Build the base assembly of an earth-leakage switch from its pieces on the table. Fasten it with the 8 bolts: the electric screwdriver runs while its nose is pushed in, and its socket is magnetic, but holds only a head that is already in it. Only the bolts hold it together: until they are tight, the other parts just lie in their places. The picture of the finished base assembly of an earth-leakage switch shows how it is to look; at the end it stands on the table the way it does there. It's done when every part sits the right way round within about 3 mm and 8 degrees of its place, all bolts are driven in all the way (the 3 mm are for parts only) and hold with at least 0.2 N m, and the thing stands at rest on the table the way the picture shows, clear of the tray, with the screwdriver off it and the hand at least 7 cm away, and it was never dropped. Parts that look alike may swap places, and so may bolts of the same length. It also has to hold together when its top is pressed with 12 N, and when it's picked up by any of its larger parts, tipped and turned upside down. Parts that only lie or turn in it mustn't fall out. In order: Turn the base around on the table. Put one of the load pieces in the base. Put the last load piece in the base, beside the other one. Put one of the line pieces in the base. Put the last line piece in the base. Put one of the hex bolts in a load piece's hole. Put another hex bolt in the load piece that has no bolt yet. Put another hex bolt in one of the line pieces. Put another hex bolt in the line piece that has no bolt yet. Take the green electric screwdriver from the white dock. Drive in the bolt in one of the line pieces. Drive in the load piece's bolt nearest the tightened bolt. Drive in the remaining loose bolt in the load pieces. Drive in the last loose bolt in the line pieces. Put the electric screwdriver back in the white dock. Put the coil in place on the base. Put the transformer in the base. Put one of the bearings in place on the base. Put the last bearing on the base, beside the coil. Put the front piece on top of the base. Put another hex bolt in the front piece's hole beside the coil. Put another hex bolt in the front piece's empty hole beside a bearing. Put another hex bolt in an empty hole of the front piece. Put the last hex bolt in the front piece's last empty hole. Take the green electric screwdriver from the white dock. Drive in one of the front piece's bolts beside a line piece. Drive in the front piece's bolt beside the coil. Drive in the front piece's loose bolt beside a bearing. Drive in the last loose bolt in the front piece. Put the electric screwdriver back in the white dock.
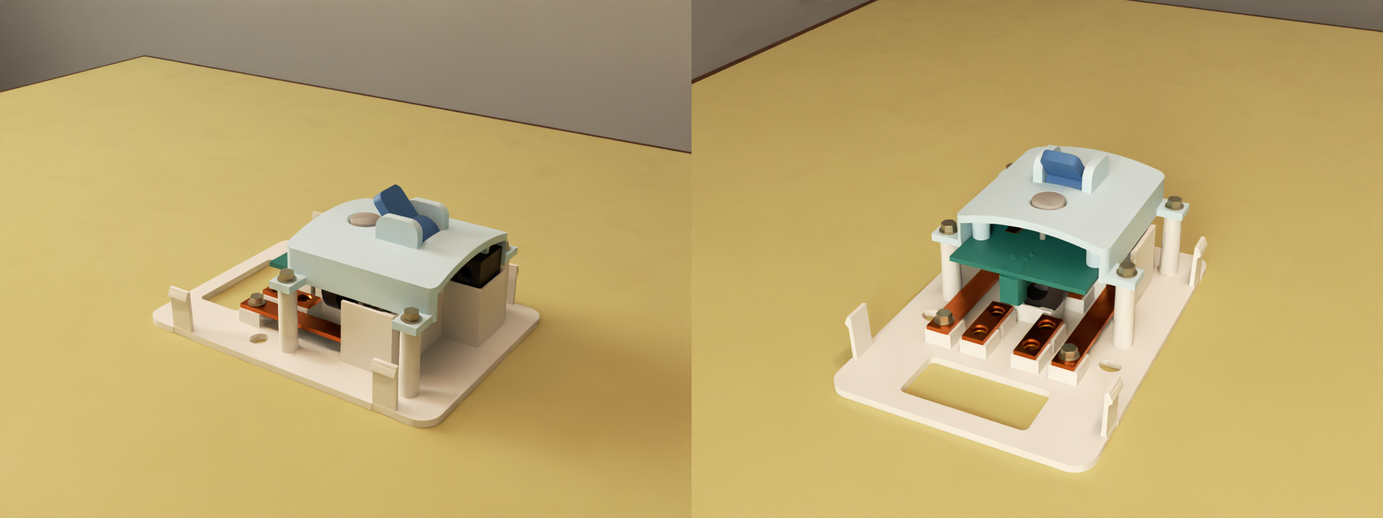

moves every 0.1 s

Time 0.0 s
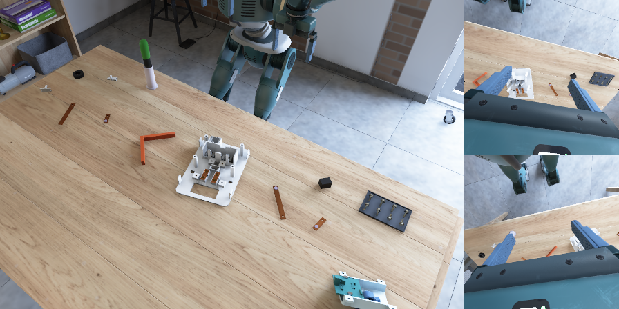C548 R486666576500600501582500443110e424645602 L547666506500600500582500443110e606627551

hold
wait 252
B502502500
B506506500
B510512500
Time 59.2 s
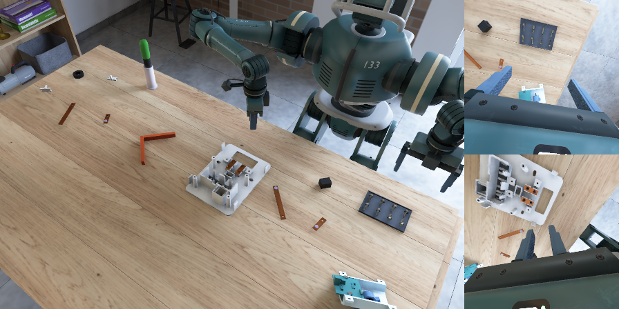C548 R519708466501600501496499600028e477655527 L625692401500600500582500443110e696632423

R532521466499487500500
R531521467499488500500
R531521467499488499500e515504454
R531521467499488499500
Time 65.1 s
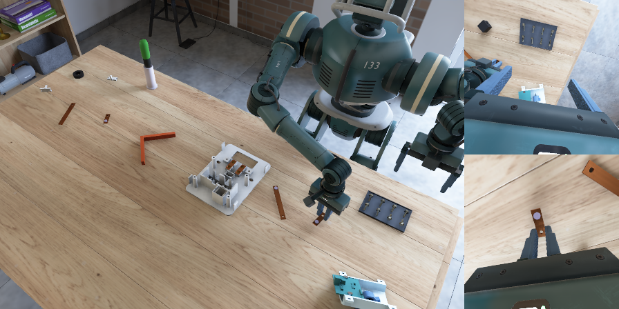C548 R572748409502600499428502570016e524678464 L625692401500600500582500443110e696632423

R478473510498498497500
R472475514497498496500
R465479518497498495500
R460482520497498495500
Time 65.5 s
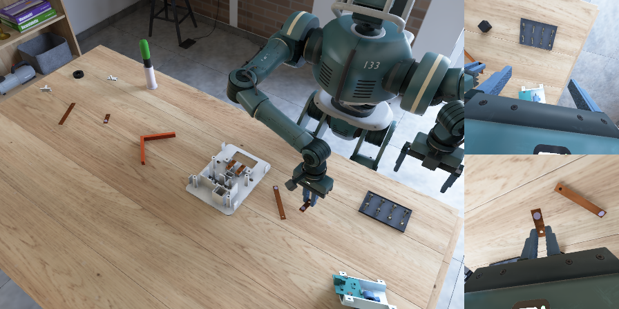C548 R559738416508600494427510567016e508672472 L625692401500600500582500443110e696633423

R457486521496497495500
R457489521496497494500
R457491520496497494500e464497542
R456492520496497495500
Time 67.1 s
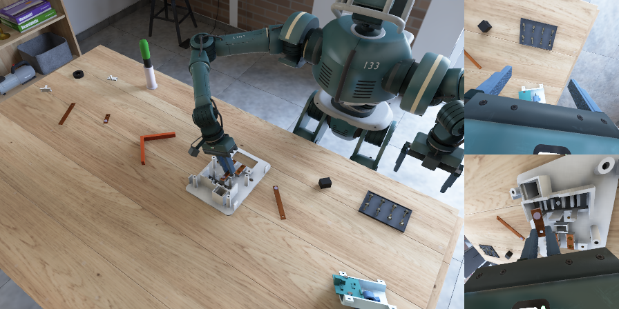C548 R499738443534591476426542552016e476677530 L625692401500600500582500443110e696633423

R499504500
hold
hold
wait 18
R500501500
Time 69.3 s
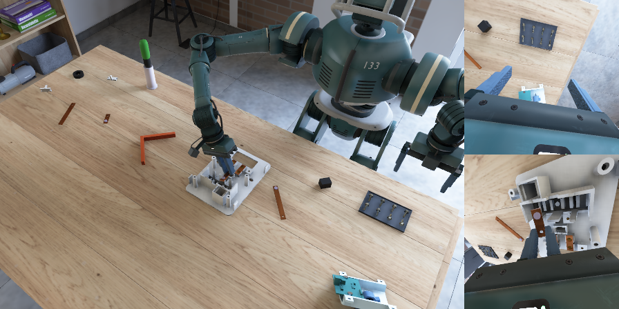C548 R499739443534591476426542552016e476677530 L625692401500600500582500443110e696633423

R499503500500500501500
R499505499
R500505499
R500505500e500498500
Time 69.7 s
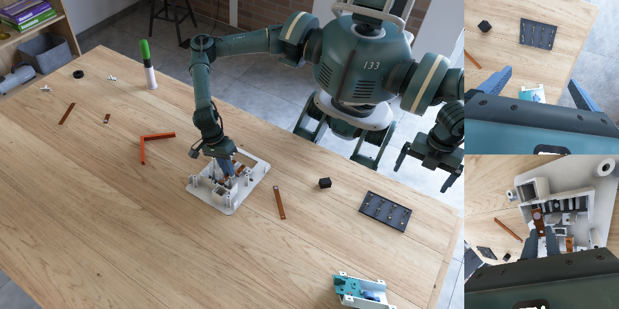C548 R499740443534591476425541552016e476678530 L625692401500600500582500443110e696633423

R500505500
R500506500
R500507500
R500505500
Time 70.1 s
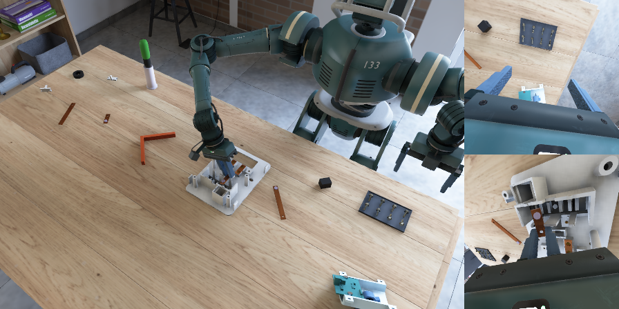C548 R499743443534591476425541552016e476678529 L625692401500600500582500443110e696632423

R500505500500500502500
R500506500502500504500
R500506500504500506500
R500505500506501508500
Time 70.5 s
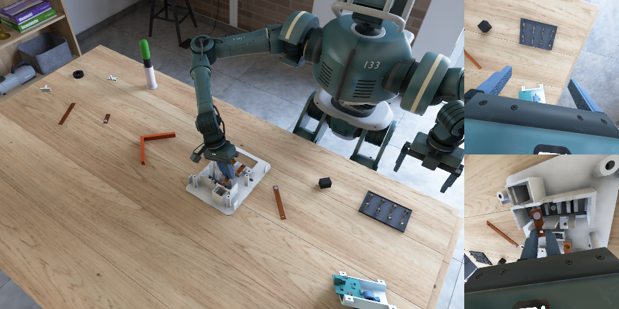C548 R499745443529593479423536553016e476678528 L625692401500600500582500443110e696632423

R500505500507500510500
R500505500507500511500
R500505500507500510500
R500505500507500510500
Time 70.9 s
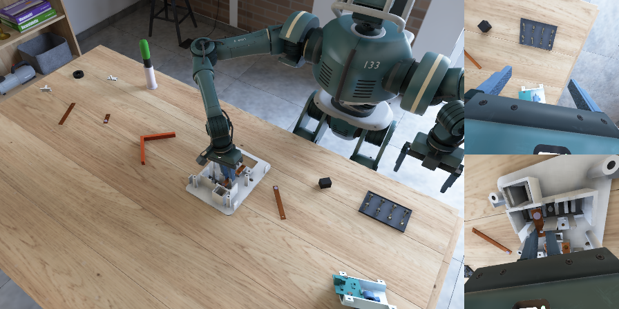C548 R499747443515598488419519556016e477676521 L625692401500600500582500443110e696632423

R499505500508500510500
R499505500507500510500
R500505500506500509500
R500505501504500506500
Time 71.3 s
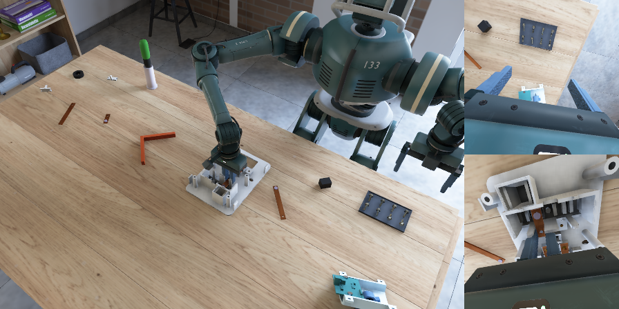C548 R499750443500600498418501557016e478676514 L625692401500600500582500443110e696632423

R500505500
R500505500
R500505500
R500504500
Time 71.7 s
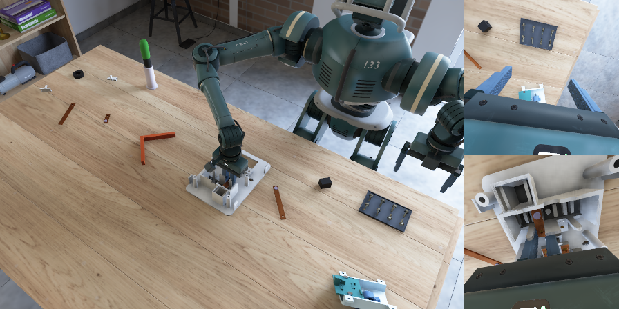C548 R499751443498600500418499557016e479676512 L625692401500600500582500443110e696632423

R500504500
R500500500
hold
hold
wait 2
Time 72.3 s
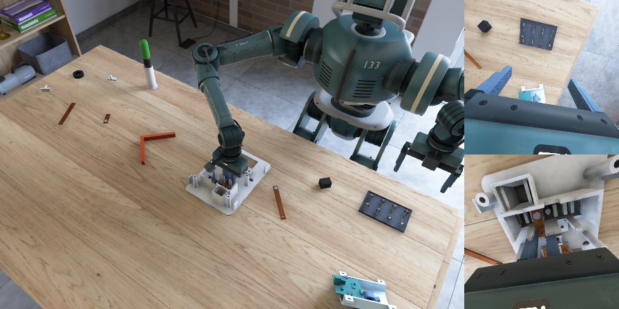C548 R499751443498600500418499557016e479676512 L625692401500600500582500443110e696632423

hold
hold
R500500500500500500515
R500500500500500500506
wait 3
R500499500
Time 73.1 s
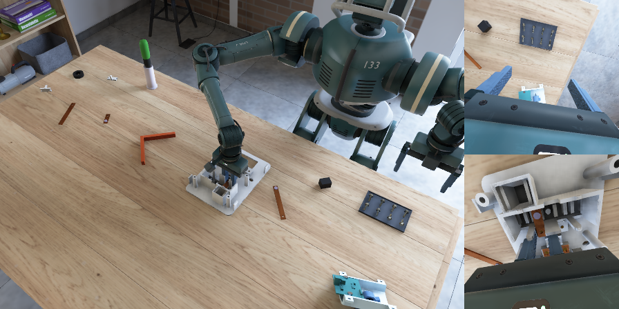C548 R499751443498600500418499557022e479676512 L625692401500600500582500443110e696632423

R500496500
R500490500
R500483500
R500475500
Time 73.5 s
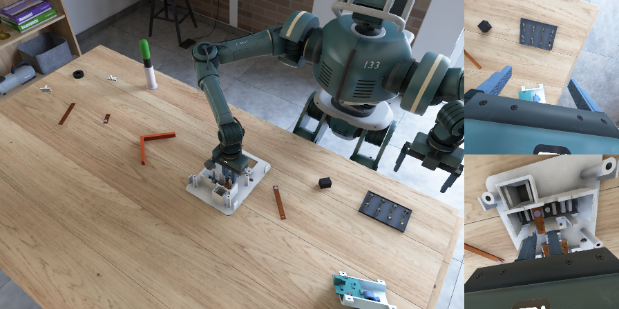C548 R499748443498600500418499557022e479675513 L625692401500600500582500443110e696632423

R500469500
R501473501
R500481500
R500491500
